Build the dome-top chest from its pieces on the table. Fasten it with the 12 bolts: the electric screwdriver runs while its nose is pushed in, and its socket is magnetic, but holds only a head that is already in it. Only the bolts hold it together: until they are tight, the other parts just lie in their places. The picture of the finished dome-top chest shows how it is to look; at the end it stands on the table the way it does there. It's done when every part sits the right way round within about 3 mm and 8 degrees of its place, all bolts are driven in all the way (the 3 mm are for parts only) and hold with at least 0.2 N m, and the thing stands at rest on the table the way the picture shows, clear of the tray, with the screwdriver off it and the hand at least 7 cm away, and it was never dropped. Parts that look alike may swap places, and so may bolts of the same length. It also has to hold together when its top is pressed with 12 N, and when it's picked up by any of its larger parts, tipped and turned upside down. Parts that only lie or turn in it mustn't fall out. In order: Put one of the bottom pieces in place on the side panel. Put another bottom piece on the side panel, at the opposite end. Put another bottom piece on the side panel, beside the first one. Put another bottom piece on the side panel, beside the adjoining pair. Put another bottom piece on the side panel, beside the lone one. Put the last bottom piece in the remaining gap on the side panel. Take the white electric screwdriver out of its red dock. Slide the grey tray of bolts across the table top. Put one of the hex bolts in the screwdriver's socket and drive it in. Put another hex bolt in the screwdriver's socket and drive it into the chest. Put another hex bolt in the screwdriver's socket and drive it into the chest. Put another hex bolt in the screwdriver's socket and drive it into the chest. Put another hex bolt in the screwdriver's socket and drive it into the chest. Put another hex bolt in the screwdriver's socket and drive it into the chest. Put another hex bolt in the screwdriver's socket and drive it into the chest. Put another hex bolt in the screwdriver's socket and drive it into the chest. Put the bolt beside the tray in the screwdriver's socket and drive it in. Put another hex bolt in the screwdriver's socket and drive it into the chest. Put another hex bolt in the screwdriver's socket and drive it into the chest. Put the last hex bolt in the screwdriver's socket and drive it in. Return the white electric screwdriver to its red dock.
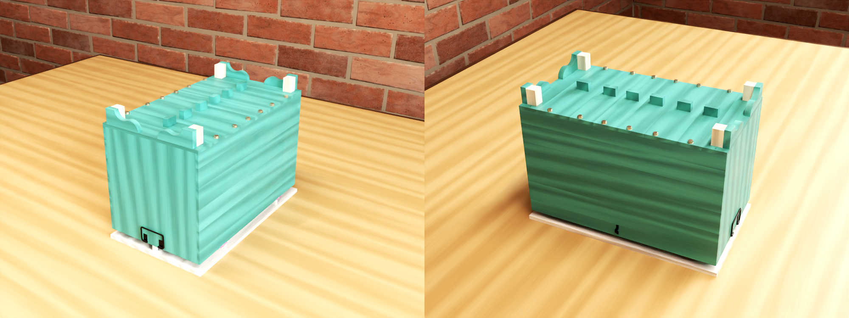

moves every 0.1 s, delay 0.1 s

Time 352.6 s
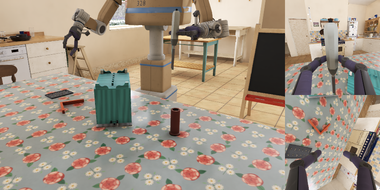C519 R392548582477574437486434427058t500462646i500537647e415523676 L537521501424499435435499576023t500520645i500480646e592524601

B504469543
B502481527
B500490514
B497489516
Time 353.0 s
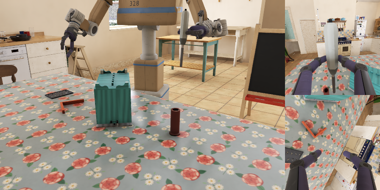C519 R392548574483574435492434426058t500462646i500537647e408523670 L543521506430499429429499570023t500520645i500481646e590524610

B494478531
B492466549
B491458560
B490453567
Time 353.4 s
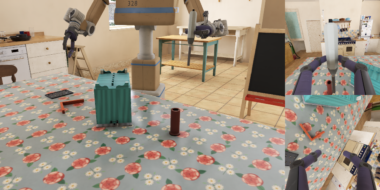C519 R395548567490574434502434425058t500462646i500537647e398524664 L554521519439499421421499561023t500520645i500481646e586524628

B489451570
B490455565
B491462554
B493473538
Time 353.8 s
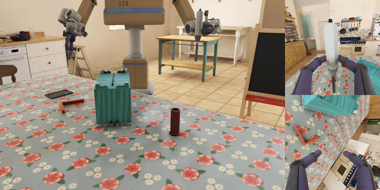C519 R401548558503574433515434427058t500462646i500537647e387523653 L566521539455499411411499545023t500520645i500481646e578524652

B496485521
hold
L503499501
hold
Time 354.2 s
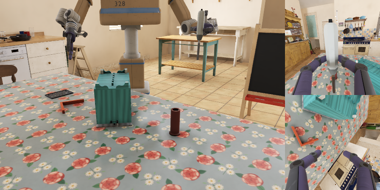C519 R403548556505574433518434427058t500462646i500537647e385523651 L568521543458499409409499542023t500520645i500481646e576524657

hold
hold
hold
hold
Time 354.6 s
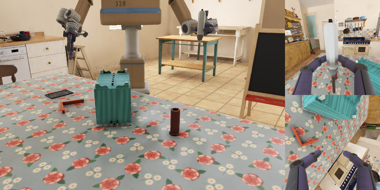C519 R403548556505574433518434427058t500462646i500537647e385524651 L568521543458499409409499542023t500520645i500481646e576524657

hold
hold
hold
hold
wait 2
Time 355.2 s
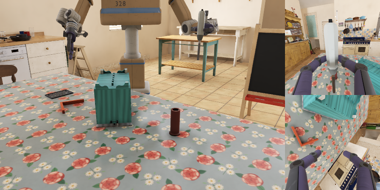C519 R403548556505574433518434427058t500462646i500537647e385524651 L568521543458499409409499542023t500520645i500481646e576524657

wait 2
Rt500503500i500496500
R498503501501504497500t500505500i500495500
R496509501503510493500i500495500
R491517504505517488500t500501500i500499500
R485523507506522485500t500505500i500492499
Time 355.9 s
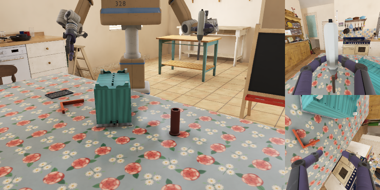C519 R401552556504577436502436423050t500466646i500533647e386525652 L568521543458499409409499542023t500520645i500481646e576524657

R478527512506526483500t500512498i500482496
R475528516506529483500t500519495i500473491
R472529519506530484500t500498501i500505501
R471528519506529485500
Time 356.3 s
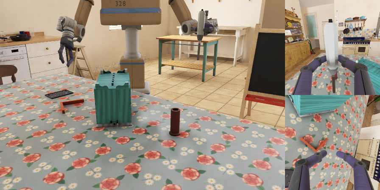C519 R392564562499582443458448426017t500480643i500514642e389528658 L568521543458499409409499542023t500520645i500481646e576524657

R470528519506530485500
R470528520505531485500
R470528520505531487500t500499500
R469528521505532488500
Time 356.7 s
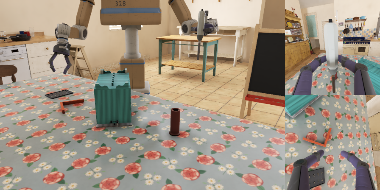C519 R381575568495587450425464445045t500469646i500531647e390530661 L568521543458499409409499542023t500520645i500481646e576524657

R469527521504532489500
R469528523503533489500
R470527522503532490500
R470528522503532490500
